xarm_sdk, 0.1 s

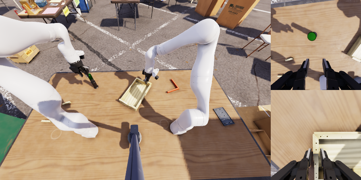R 489 -137 834, 0 0 -100, -84 54 0, 24. L 419 372 1021, 0 0 -100, -10 -99 0, 36. Camera -90 -2 1573, 54 -2 -84, -3 -100 0
right.set_servo_cartesian([488.7, -137.4, 833.7, -180.0, 0.0, -122.6])
right.set_gripper_position(243)
left.set_servo_cartesian([419.0, 372.1, 1021.3, -180.0, -0.1, -6.0])
left.set_gripper_position(362)

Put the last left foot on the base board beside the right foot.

right.set_servo_cartesian([488.7, -137.4, 837.7, -180.0, 0.0, -122.6])
left.set_servo_cartesian([418.1, 375.2, 1020.3, -180.0, -0.1, -6.0])
